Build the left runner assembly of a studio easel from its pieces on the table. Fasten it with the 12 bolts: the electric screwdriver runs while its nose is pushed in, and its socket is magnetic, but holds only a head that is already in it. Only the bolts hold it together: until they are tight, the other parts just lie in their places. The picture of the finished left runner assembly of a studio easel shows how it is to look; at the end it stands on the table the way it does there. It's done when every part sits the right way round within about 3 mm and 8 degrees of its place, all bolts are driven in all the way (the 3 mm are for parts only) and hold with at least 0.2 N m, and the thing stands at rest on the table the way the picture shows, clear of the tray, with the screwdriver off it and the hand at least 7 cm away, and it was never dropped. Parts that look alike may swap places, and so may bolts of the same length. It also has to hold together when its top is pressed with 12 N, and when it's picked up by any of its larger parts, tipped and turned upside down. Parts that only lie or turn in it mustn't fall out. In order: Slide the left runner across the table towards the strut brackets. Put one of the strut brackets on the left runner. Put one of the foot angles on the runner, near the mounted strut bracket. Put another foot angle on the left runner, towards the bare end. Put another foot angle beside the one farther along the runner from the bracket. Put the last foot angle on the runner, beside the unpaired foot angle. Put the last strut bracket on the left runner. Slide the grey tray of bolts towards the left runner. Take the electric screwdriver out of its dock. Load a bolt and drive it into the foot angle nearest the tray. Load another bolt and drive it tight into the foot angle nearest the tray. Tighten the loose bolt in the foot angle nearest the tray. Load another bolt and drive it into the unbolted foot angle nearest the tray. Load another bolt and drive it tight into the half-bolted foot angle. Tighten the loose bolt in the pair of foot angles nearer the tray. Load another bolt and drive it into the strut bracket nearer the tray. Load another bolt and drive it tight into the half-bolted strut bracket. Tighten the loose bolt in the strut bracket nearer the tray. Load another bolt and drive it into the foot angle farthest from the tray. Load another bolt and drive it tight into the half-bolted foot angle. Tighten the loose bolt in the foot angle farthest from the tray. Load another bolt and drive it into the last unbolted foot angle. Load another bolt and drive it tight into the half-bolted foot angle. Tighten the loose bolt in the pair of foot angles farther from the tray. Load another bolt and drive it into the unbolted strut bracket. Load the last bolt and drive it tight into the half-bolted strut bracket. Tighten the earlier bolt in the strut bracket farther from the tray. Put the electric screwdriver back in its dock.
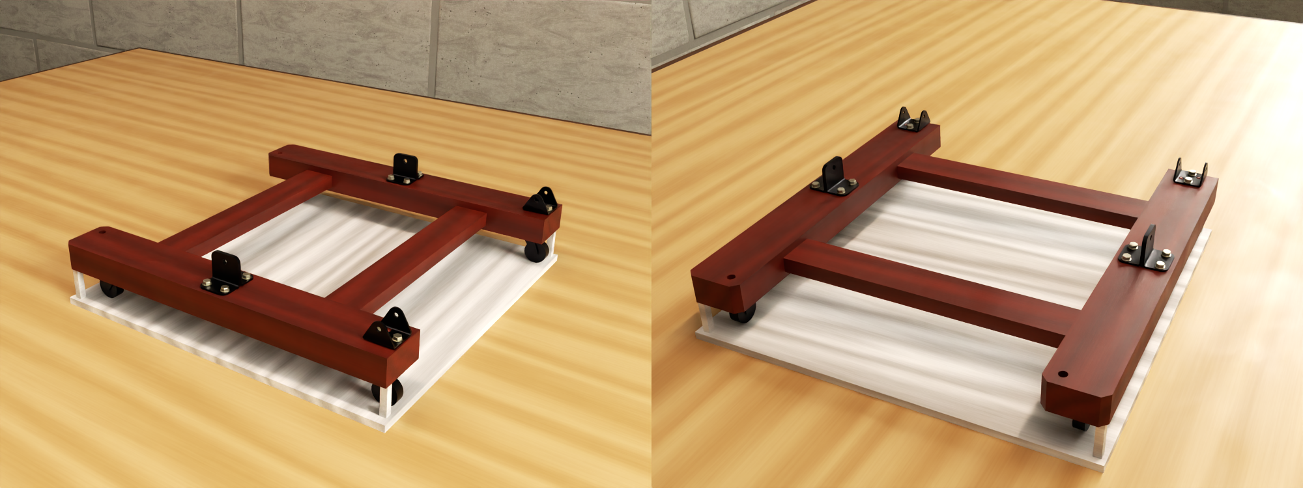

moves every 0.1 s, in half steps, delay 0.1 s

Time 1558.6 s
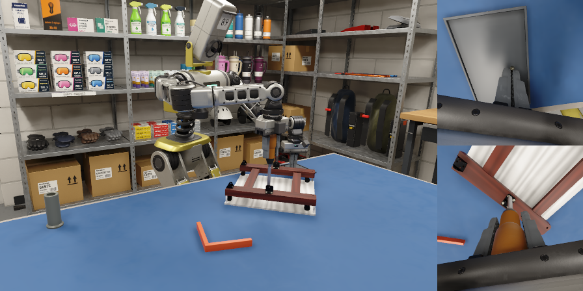C515 R540584515500600500579500561035e468535518 L583628610500600500401500487001e561589677

R498508501
R500506500
R500506500
hold
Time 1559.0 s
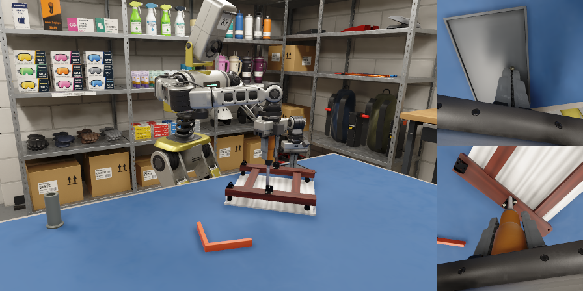C515 R539585515500600500579500561035e467536518 L583628610500600500401500487001e561589677

R500508500
R500510500
hold
R500510500
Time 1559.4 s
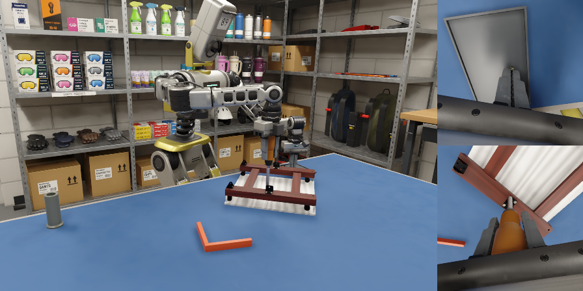C515 R539585516500600500579500561035e467536518 L583628610500600500401500487001e561589677

R500512500
R499514498
hold
R500512500
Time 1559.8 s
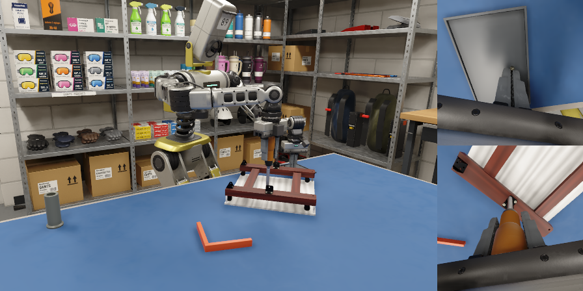C515 R539586515500600500579500561035e467536518 L583628610500600500401500487001e561589677

R500512500
hold
hold
R498512501
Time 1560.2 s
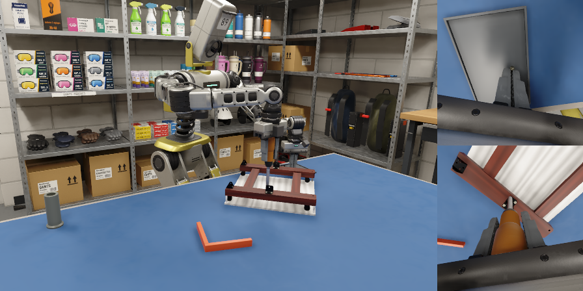C515 R539586515500600500579500561035e467536518 L583628610500600500401500487001e561589677

hold
hold
hold
R500512500
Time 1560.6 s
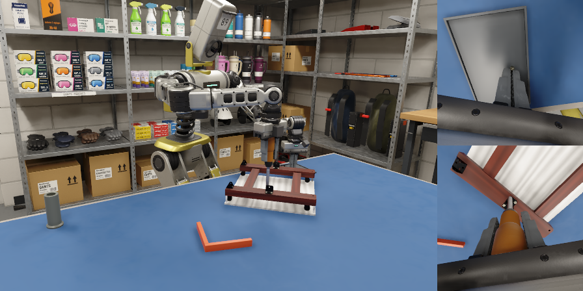C515 R539586515501600500579500561035e467537518 L583628610500600500401500487001e561589677

hold
hold
R500512500
hold
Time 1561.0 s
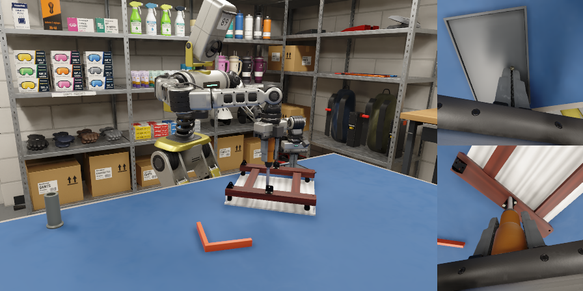C515 R539586515501600500579500561035e467537518 L583628610500600500401500487001e561589677

R500514500
hold
hold
hold
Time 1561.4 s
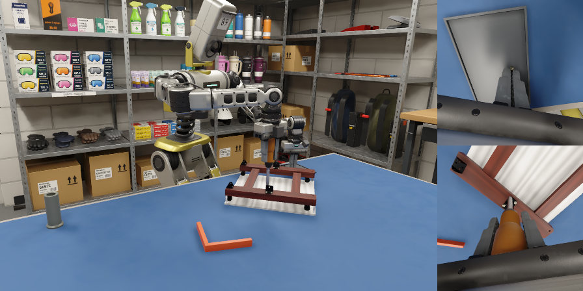C515 R539587515500600500579500561035e467537518 L583628610500600500401500487001e561589677

R500514500
hold
hold
hold
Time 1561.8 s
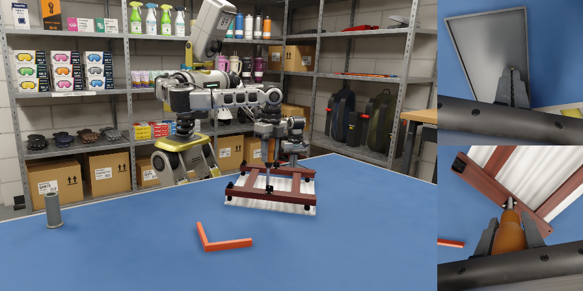C515 R539587515500600500579500561035e467537518 L583628610500600500401500487001e561589677

hold
hold
hold
hold
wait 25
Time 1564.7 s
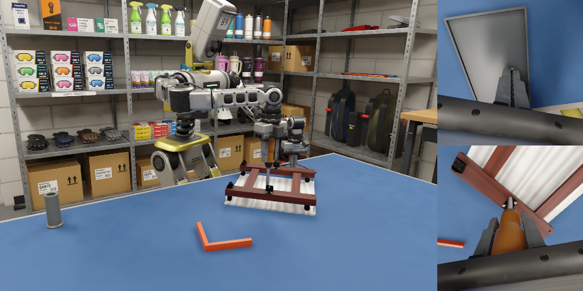C515 R539587515500600500579500561035e467537518 L583628610500600500401500487001e561589677

hold
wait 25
R498510501 L500498500
R500508500 L501490502
R500500500 L500476497497504500500
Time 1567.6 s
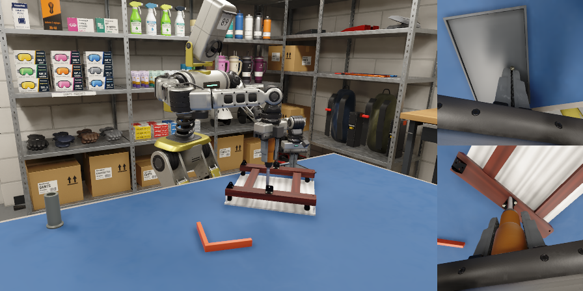C515 R539587515500600500579500561035e467537518 L583627610500600500401500487001e561589677

R498492501 L495468491489510499500
R500480503 L486466483476518500500
R498464504 L476468479464526502500
R501452513 L468472472453536504500
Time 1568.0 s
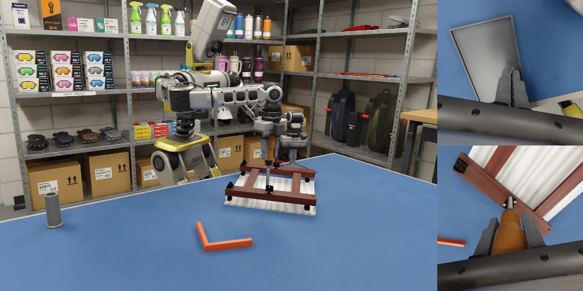C515 R539584515500600500579500561035e467536518 L581620608500599487400499498001e561588680

R504458526 L464478465446542505500
R510466547 L460478463443544510500
R513476566 L458476467444544515500
R516484582 L454476471446542520500
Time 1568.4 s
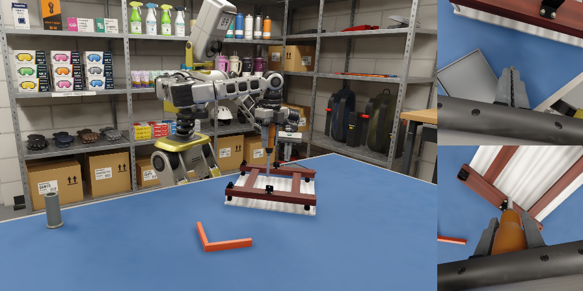C515 R540575523500600500579500561035e468532518 L573615600483586451405499530001e556591690

R516486592 L452474475447542525500
R516488597 L450472480448544529500
R516490597 L450474482451544532500
R519490598 L453476485458540534500
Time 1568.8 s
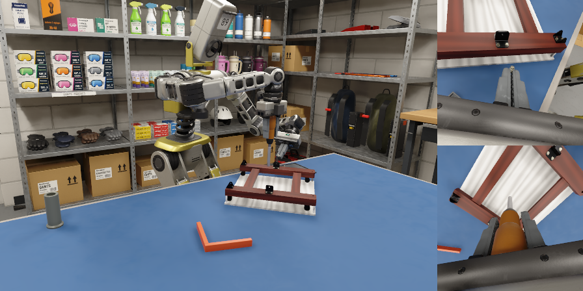C515 R544573544500600500579500561035e475531521 L562609595449555434420499560001e551594691

R520488599 L461474489464536532500
R519490600 L471480494474530525500
R519490600 L479488497483520517500
R517488599 L489494499492510509500
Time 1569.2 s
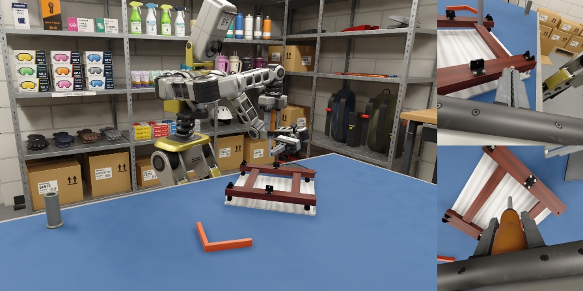C515 R548571566500600500579500561035e486530528 L554604593424525440438500578001e550597682

R517488599
R515490590 L500500500500500500500
R512492577 L500500500
R510494557
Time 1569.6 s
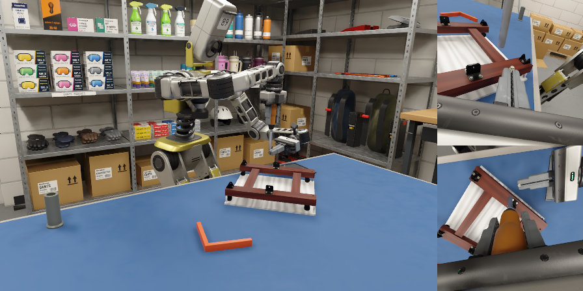C515 R552569587500600500579500561035e498528538 L553604593422521441440500580001e550597680

R509496537
R503498519
R500498506
R500498500
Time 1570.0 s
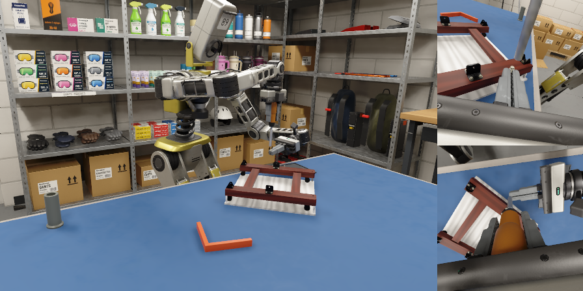C515 R553568594500600500579500561035e502527544 L553604593422522441440500580001e549597680

hold
hold
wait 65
R500502500
R502508499
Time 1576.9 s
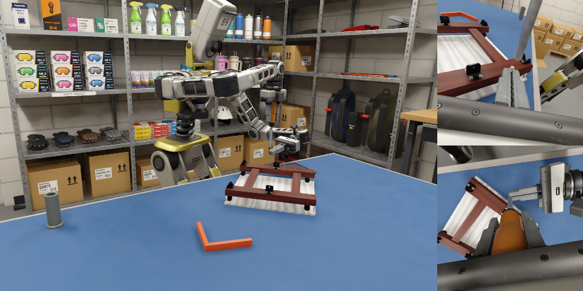C515 R553568594500600500579500561035e502527544 L553604593422522441439500580001e549597680

R500514497
R500516497
R500514500
R501512502
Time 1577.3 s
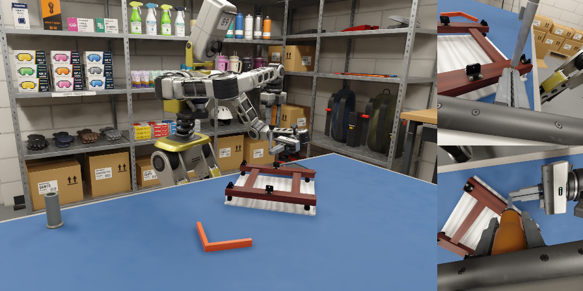C515 R553571593500600500579500561035e502528544 L553604593422522441439500580001e549597680

R502508499
hold
R500506497
R499506498
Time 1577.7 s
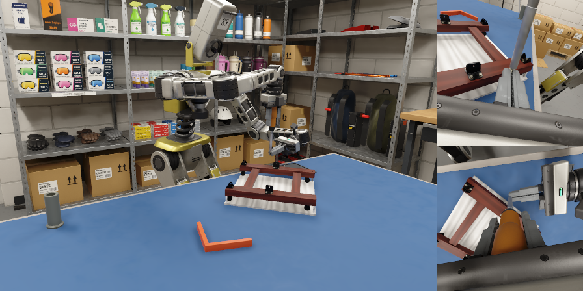C515 R554572593500600501579500561035e502529544 L553604593422522441439499580001e549597681

R499506498
R499508498
hold
R502508499
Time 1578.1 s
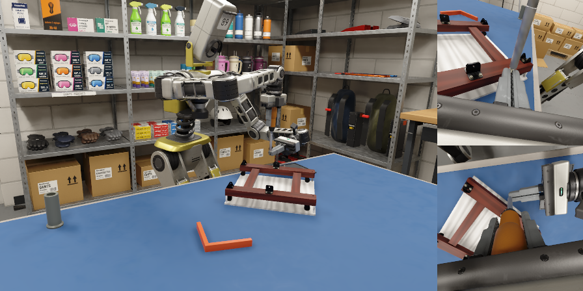C515 R554573593500600501579499561035e502529543 L553604593422522441439499580001e549597681

R500510500
R500510500
R500510500
R500510500
